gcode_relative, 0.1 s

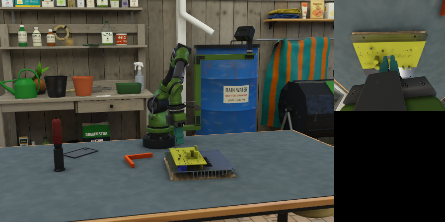R 398 20 122, -1 10 -100, -100 -8 0, 8. Camera 1863 -316 510, -97 19 -17, 19 98 -1

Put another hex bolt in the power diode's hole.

G91 G1 X12.5 Y18.4 Z-2.9 A-1.5 B-0.1 C-1.4 S0.0
